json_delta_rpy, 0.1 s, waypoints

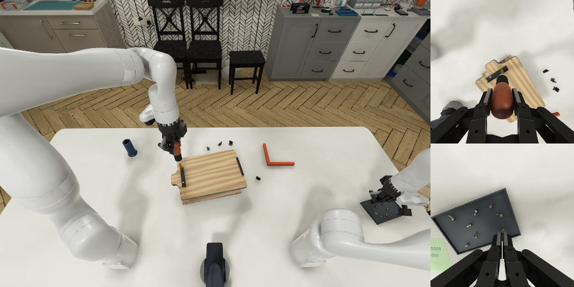R 237 -670 806, 0 0 -100, 8 100 0, 2. L 364 143 1024, -1 0 -100, 93 -37 -1, 34. Camera -84 -1 1581, 63 -1 -77, -1 -100 0

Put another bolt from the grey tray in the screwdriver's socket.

{"right": {"position": {"x": 0.1, "y": 0.0, "z": 0.0}, "rotation": {"roll": 0.2, "pitch": 0.8, "yaw": -0.4}, "grip": 0.00}, "left": {"position": {"x": 0.1, "y": -0.2, "z": 2.7}, "rotation": {"roll": -0.1, "pitch": 0.0, "yaw": 0.0}, "grip": 0.00}}
